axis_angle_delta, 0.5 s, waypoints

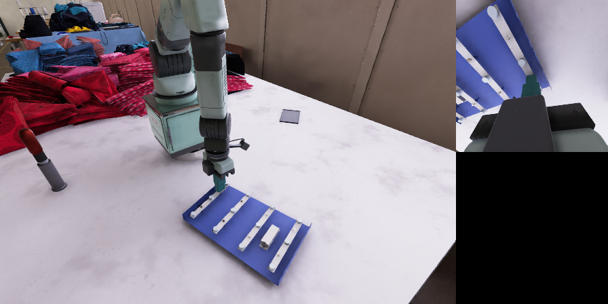R 317 -52 49, 0 0 -100, -100 -5 0, 0. Camera 772 -308 553, -69 44 -58, 56 83 -3

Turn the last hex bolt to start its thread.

position: 0.0 0.0 1.0; gripper: 0.0
